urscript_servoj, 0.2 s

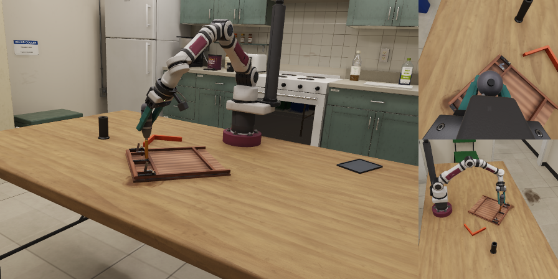R joints -2 50 71 -58 77 87, 506 -110 140, 0 -54 -84, -100 -2 0, 35. Camera 1334 661 406, -82 -51 -26, -54 84 5
servoj([-0.0398, 0.8678, 1.2368, -1.0081, 1.3507, 1.5133])
rq_move(143)

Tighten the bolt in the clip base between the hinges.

servoj([-0.0376, 0.8701, 1.2448, -1.0008, 1.3334, 1.5261])
rq_move(175)
